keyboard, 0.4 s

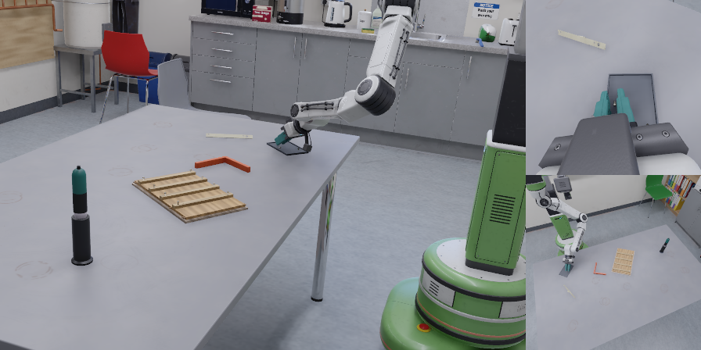R 111 648 2194, -50 63 59, 76 -1 65, 16. Base. Camera 682, 2 34 94, 100 -7 0

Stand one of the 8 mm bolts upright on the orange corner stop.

> d1 f2 s1
